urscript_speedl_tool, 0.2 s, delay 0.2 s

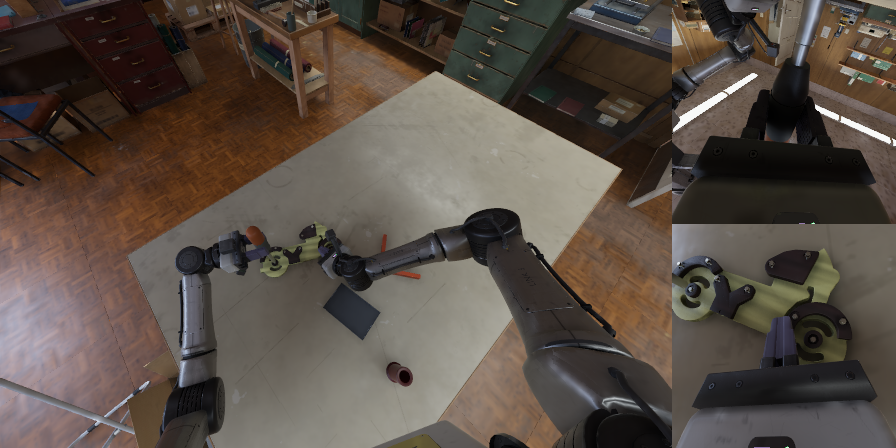R -41 707 269, -56 60 57, 71 0 70, 0. L -203 573 242, 96 -2 28, -28 0 96, 35. Base. Head -16 62. Camera 738, 0 88 47, 100 0 0

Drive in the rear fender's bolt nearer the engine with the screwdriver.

speedl(in_tool([0.000, 0.000, 0.000, 0.00, 0.00, 0.00]), a=5) # right
rq_move(254) # right
speedl(in_tool([0.004, 0.110, 0.027, 0.00, 0.00, 0.00]), a=5) # left
rq_move(255) # left
set_base([0.000, 0.000, 0.00])
set_head([0.00, 0.00])
